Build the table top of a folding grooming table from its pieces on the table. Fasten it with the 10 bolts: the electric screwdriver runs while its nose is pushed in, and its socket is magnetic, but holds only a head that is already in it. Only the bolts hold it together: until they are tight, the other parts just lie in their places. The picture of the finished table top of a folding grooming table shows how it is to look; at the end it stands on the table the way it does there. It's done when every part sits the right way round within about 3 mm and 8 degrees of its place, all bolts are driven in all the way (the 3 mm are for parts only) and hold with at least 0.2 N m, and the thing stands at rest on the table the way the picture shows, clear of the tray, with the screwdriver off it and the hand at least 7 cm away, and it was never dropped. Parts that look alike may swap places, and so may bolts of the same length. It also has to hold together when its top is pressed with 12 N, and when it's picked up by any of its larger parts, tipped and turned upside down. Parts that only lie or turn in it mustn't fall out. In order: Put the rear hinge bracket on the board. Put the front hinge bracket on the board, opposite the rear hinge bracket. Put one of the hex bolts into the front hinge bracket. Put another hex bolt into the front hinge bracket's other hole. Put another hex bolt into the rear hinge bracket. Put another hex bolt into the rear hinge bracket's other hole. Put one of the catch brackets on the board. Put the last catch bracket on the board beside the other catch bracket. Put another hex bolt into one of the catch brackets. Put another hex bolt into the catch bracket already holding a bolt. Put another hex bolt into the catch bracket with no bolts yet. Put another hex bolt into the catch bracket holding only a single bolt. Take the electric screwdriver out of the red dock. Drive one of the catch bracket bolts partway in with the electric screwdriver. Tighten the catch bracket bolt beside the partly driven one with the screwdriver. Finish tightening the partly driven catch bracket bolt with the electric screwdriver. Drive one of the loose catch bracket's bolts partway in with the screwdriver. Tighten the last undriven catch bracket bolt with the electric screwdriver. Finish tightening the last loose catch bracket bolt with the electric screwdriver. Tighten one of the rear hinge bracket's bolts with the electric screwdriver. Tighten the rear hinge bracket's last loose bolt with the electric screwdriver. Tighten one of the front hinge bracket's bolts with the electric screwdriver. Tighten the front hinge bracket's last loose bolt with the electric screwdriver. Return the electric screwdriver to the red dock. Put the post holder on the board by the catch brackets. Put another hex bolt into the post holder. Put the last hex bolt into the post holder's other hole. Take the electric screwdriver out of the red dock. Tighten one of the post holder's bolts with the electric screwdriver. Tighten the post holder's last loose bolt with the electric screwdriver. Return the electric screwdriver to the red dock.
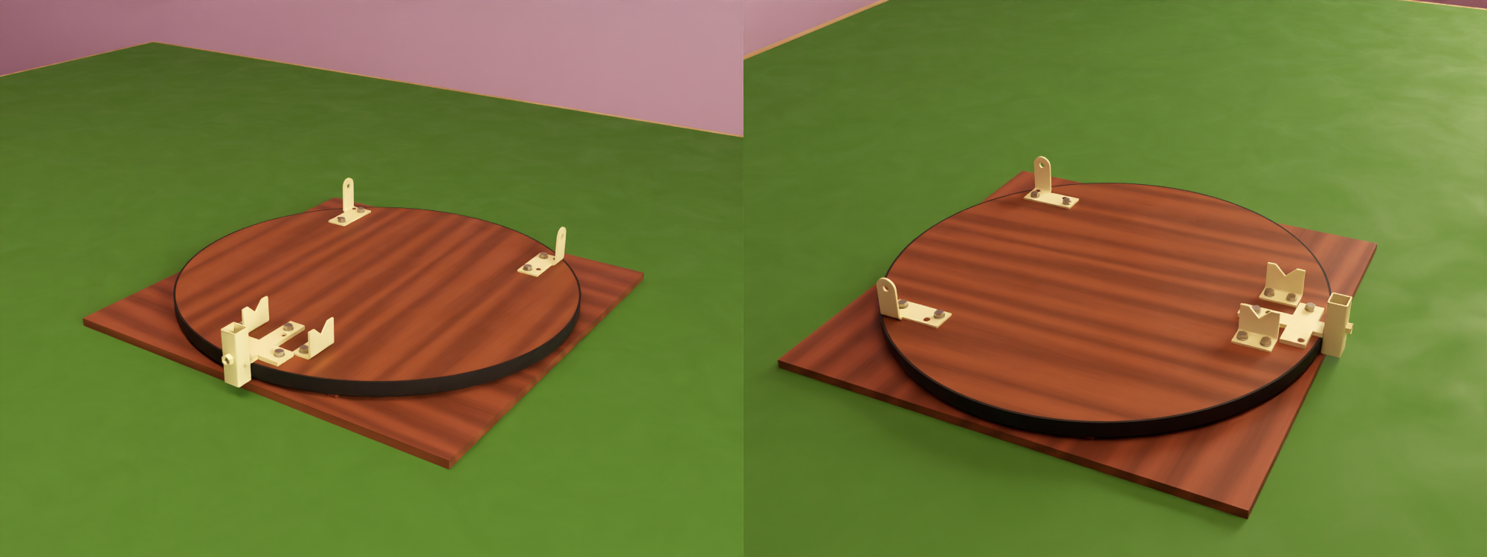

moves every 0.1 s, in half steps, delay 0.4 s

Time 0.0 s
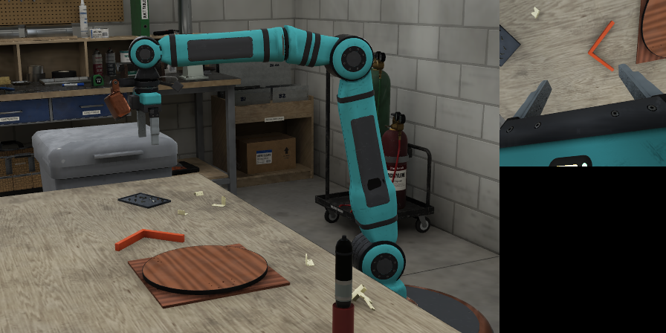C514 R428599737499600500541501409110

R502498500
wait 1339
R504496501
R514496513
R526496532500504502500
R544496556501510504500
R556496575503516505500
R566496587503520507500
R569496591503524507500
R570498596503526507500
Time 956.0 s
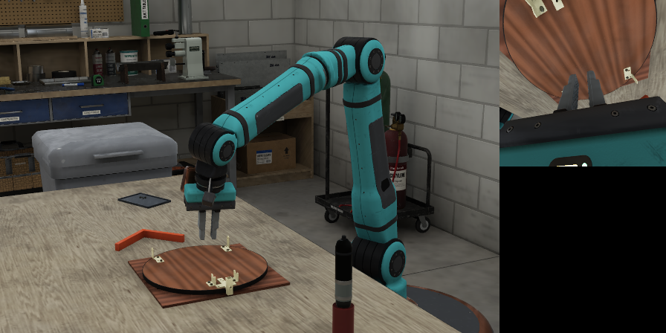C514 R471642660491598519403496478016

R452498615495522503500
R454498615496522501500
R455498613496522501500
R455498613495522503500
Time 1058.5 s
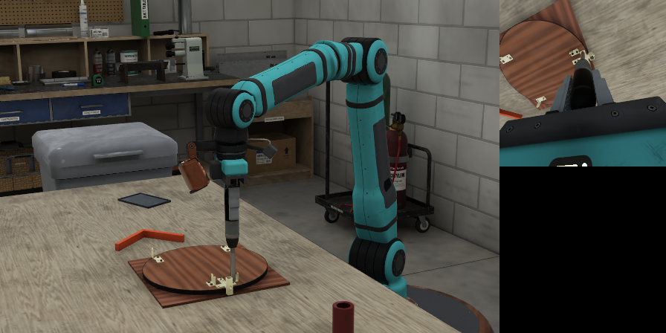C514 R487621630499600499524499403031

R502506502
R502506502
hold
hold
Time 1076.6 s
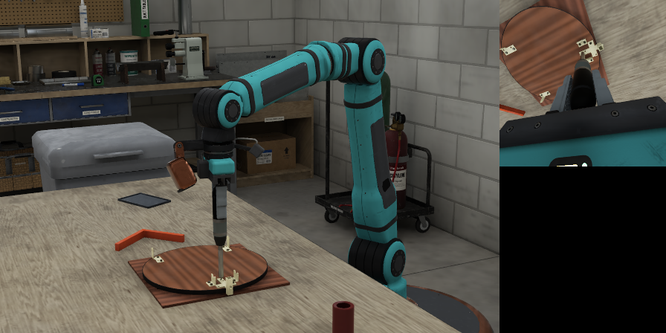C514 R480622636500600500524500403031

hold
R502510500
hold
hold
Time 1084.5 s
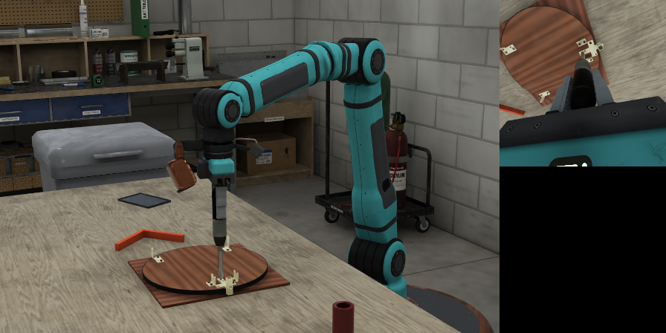C514 R480622635499600500524500403031

R502500500
R504500501
R505500503
R505500505
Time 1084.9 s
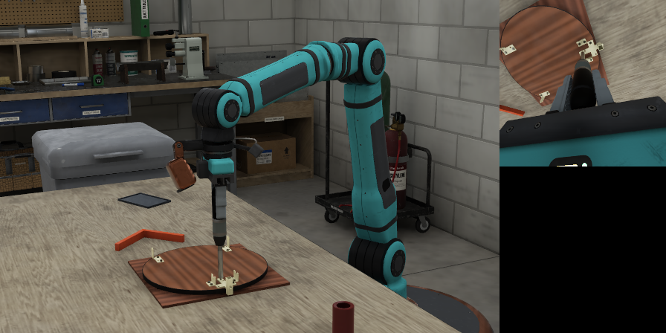C514 R480622636500600499524499403031

R501502504
hold
R500506502
R500508500
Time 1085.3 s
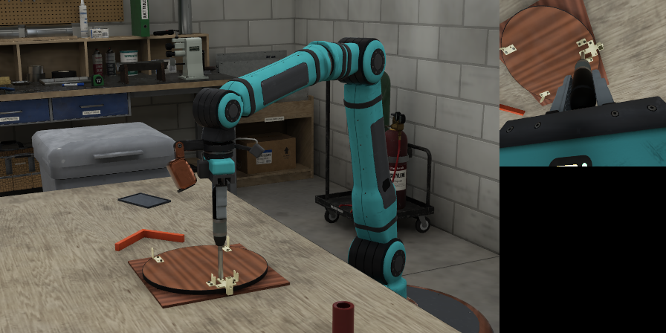C514 R480622635499600500524500403031

R500508500
R500510502
hold
hold
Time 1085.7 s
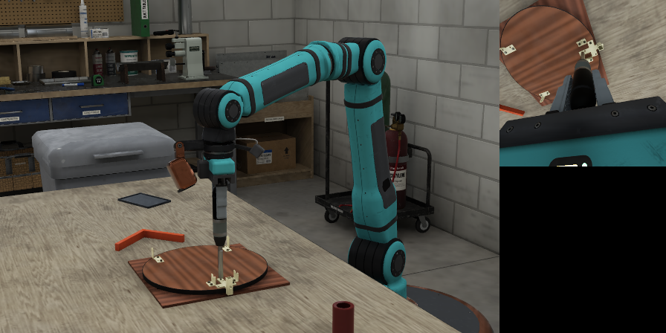C514 R480622636499600499524499403031

hold
hold
R502508502
hold
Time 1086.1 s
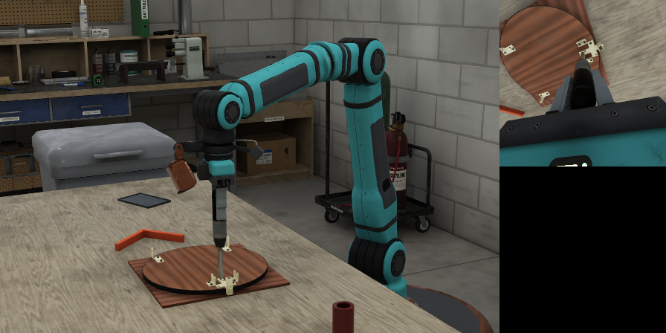C514 R480623636499600499524500403031

hold
R500508500
hold
hold
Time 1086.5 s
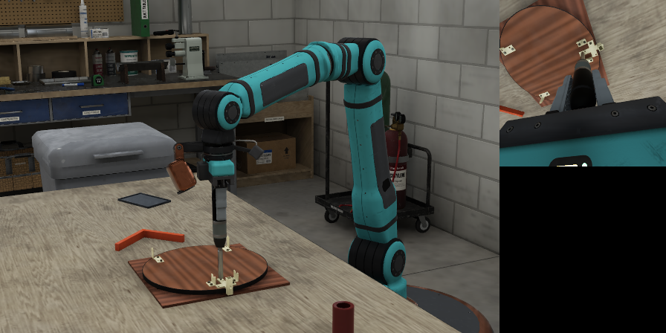C514 R480623636500600499524499403031

R502508502
hold
hold
hold
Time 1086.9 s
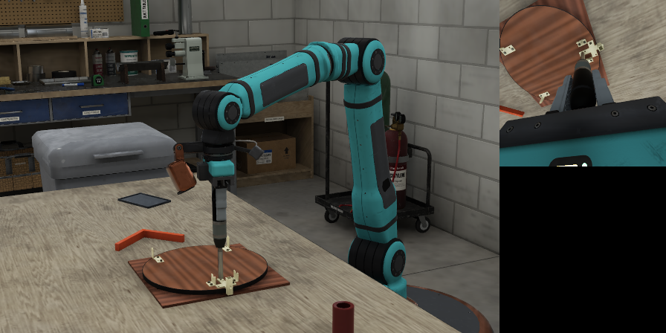C514 R480623636500600499524499403031

R500508500
hold
R502508500
R502508502
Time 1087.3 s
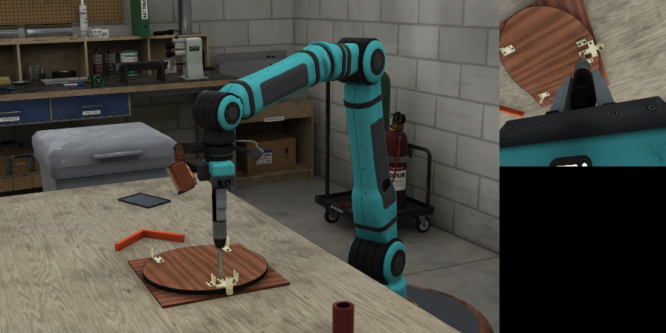C514 R480623636499600499524499403031

hold
R502508502
hold
R502508502
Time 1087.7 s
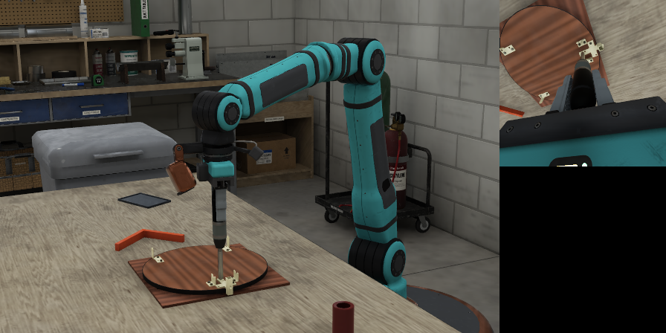C514 R480623635500600500524500403031

hold
hold
hold
R502508502
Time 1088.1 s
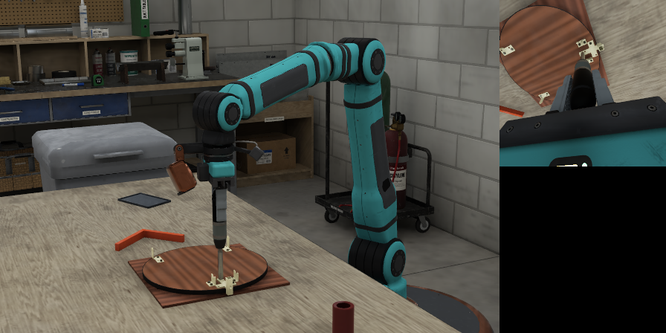C514 R480623636499600499524500403031

hold
hold
hold
hold
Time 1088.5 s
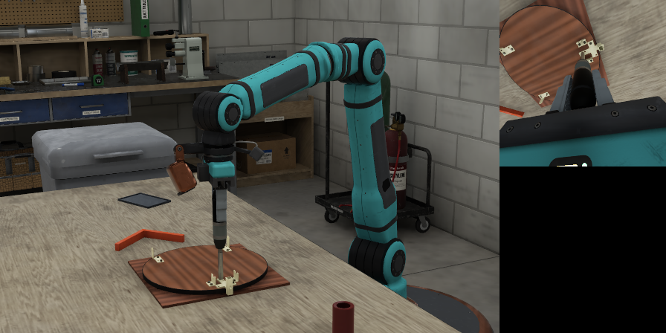C514 R480623636499600499524499403031

hold
hold
hold
hold
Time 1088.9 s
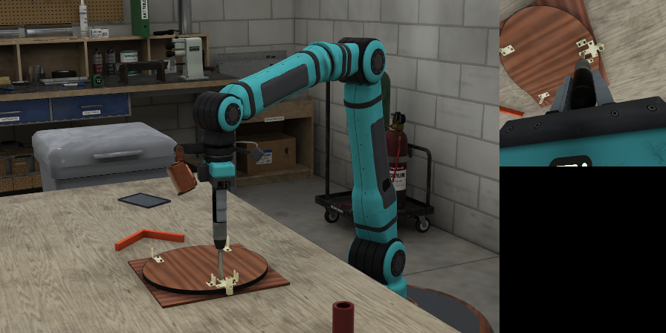C514 R480624636499600499524499403031

hold
hold
hold
hold
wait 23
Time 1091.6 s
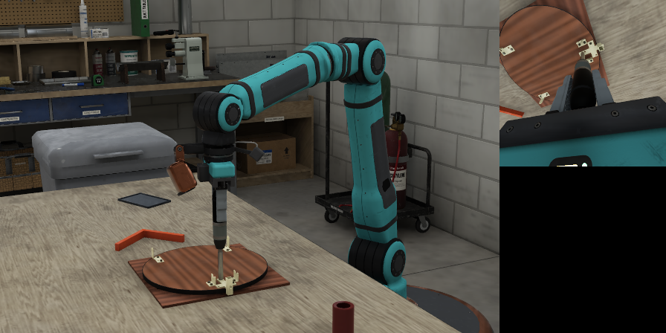C514 R480624636499600499524499403031

hold
hold
hold
hold
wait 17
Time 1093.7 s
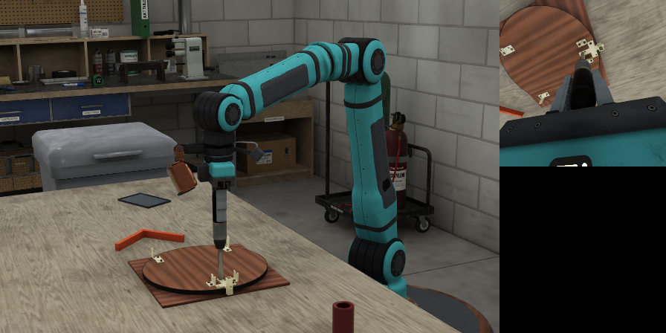C514 R480624636499600499524499403031

hold
hold
hold
hold
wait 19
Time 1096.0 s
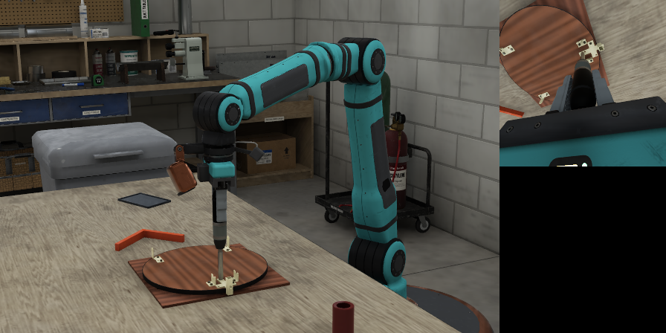C514 R480624636499600499524499403031

hold
hold
hold
hold
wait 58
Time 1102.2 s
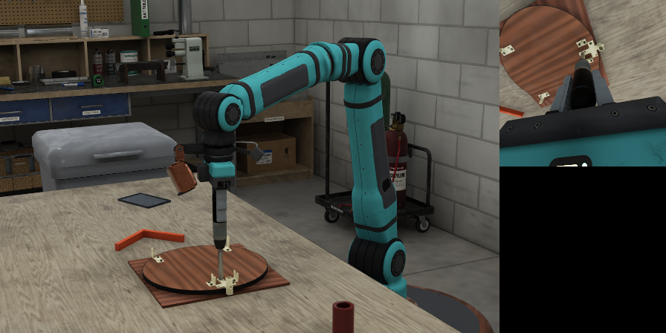C514 R480624636499600499524499403031

R502502502
R500486502
R500468500
R502456500
R507442497
R513432488
R519424475
R530416463
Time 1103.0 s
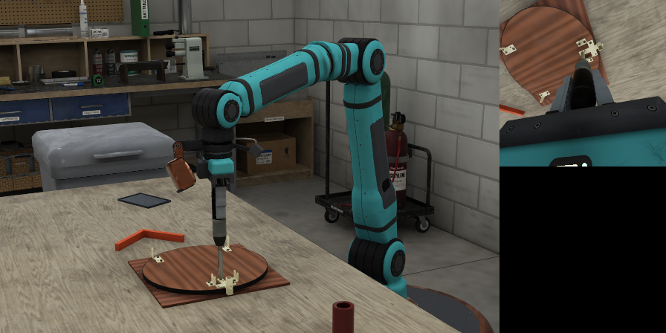C514 R480621635500600500524500403031

R540414453
R553424437
R562442423
R566464413
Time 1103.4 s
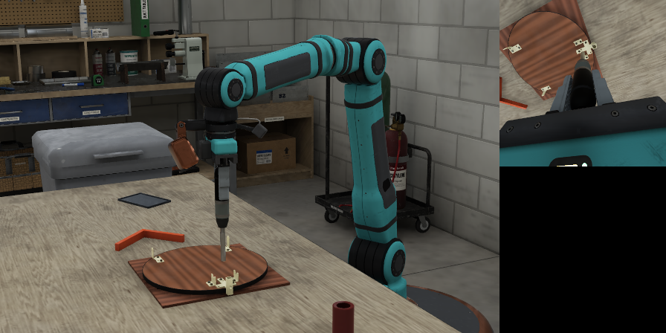C514 R482609632499600499524499403031

R569478410
R571488412
R575492413
R575496411
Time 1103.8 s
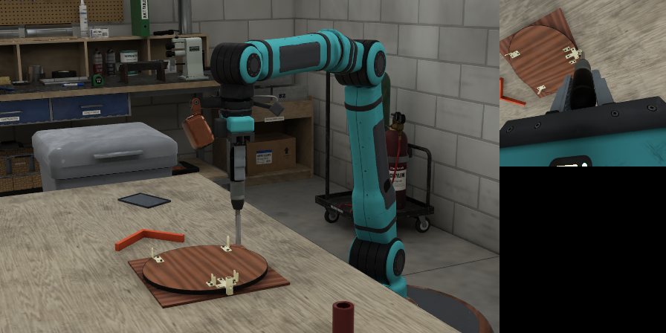C514 R492596619499600499524500403031

R573496409
R571496408
R571494410
R573494409
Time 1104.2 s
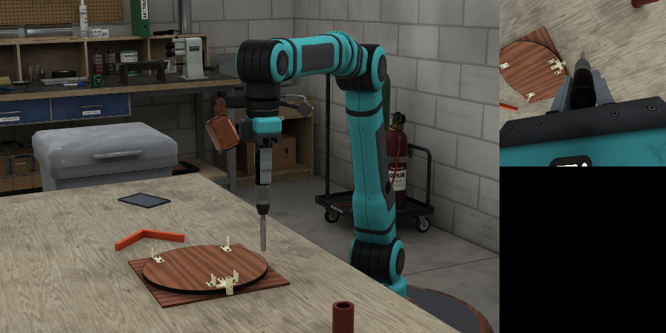C514 R506595602499600499524500403031

R573498409
R576500407498498500500
R573502411
R570504418
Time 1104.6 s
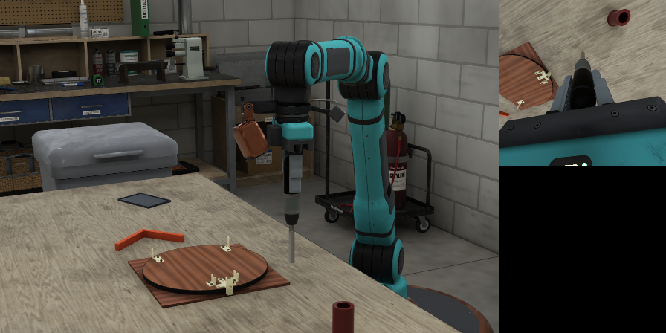C514 R519594584499600499524499403031

R559512432
R539528457
R518544481
R505562497
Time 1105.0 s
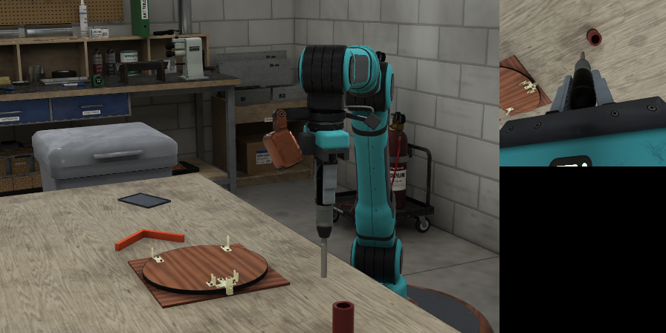C514 R533595566499600499525499403031

R502574502
R500584502
R499582504
R499574504
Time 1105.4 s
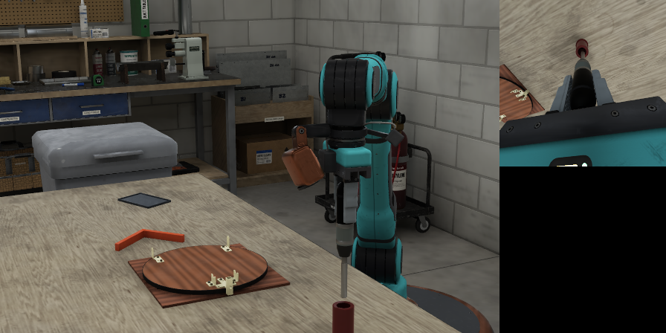C514 R539601559500600499525499403031

R501560504
R501542504
R502526502
R502512502
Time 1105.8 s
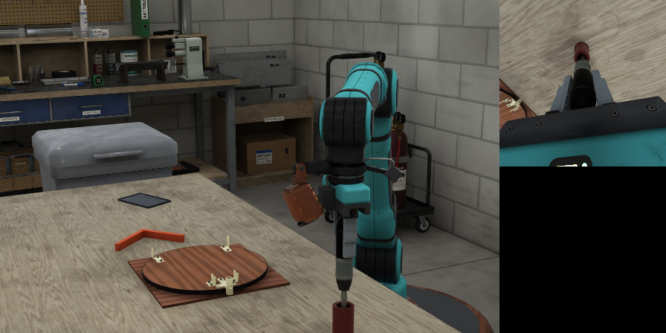C514 R539618558500600499525499403031

hold
hold
hold
R502500502
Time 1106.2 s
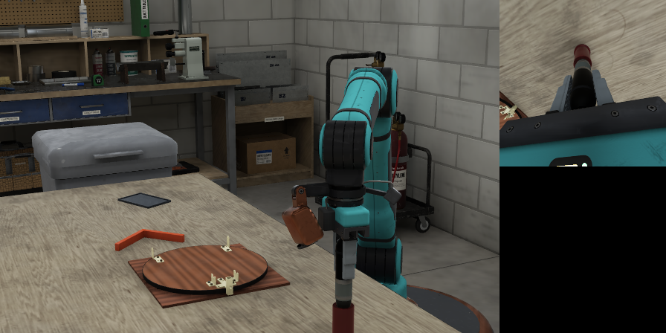C514 R539627559500600499525499403031

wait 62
R502502502500500498515
hold
hold
hold
R502492502
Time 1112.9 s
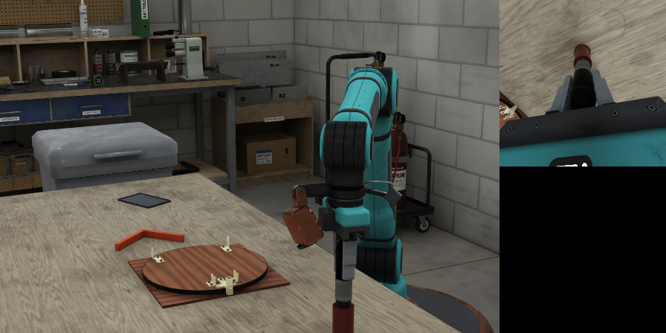C514 R539627559499600498525499403031

R502478502
R502458502
R500430502
R499410504
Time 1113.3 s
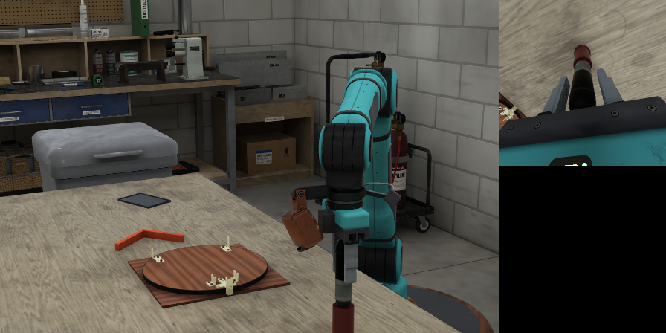C514 R539628559500600499525499403046

R500402502
R502406502
R502422500
R500438502
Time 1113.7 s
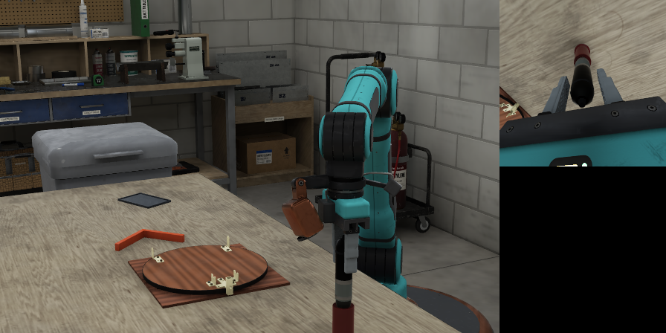C514 R539623559500600499525499403046

R499462504
hold
R502494502
hold
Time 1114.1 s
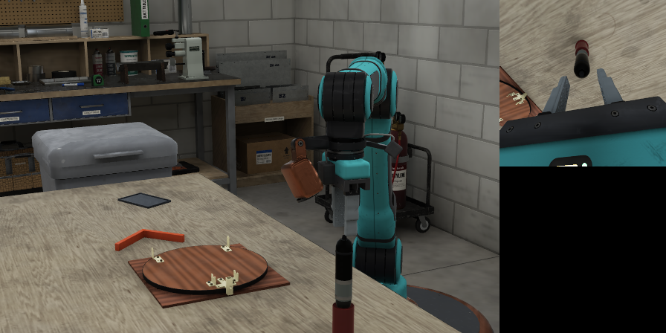C514 R539606559500600498525498403046

hold
hold
hold
hold
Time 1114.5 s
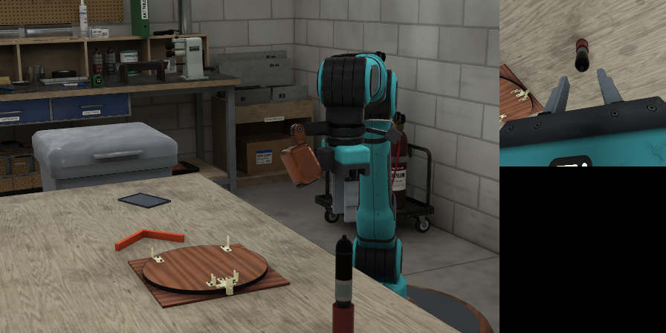C514 R539600559500600499525499403046

hold
hold
hold
hold
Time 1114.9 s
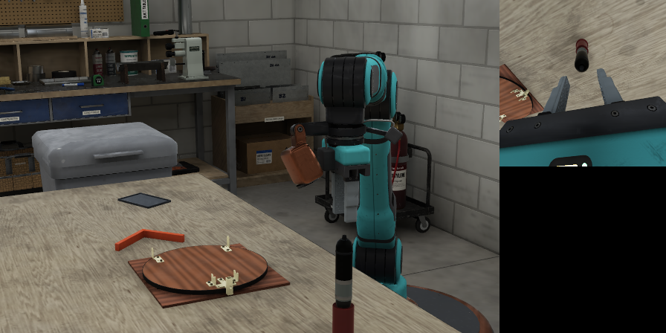C514 R539600559500600499525499403046

hold
hold
hold
hold
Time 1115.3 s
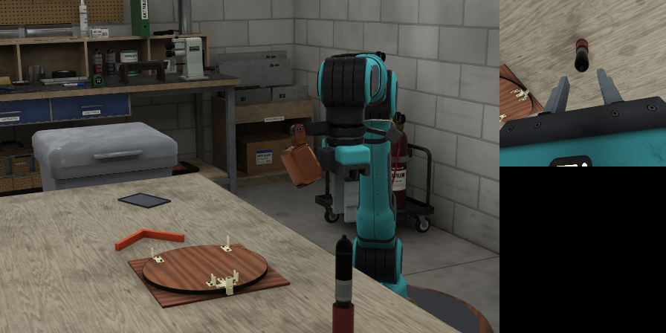C514 R539600559500600499525499403046

done
